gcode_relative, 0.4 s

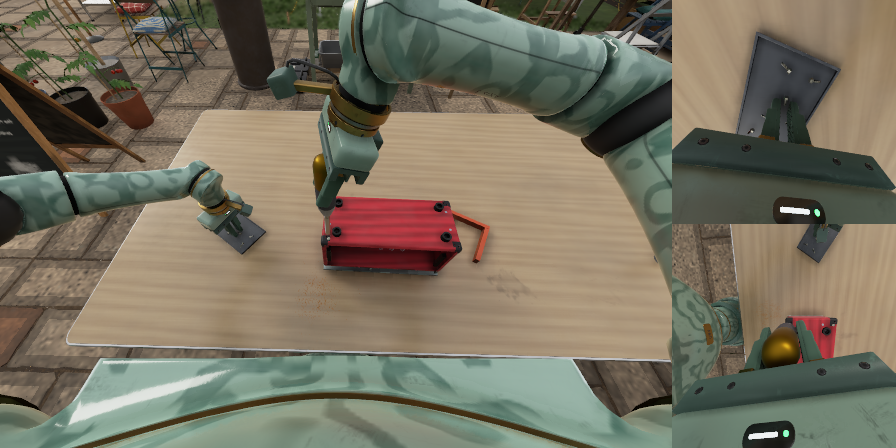R 380 22 321, -5 34 -94, 99 16 0, 34. L 489 300 15, 0 0 -100, -88 48 0, 11. Base. Head 0 57. Camera 140 0 590, 54 0 -84, 0 -100 0

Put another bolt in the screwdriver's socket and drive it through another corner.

T1 G91 G1 X0.0 Y0.0 Z0.0 A0.0 B0.0 C0.0 S23.8
T2 G91 G1 X-0.3 Y0.0 Z-0.2 A0.0 B0.0 C0.0 S0.2
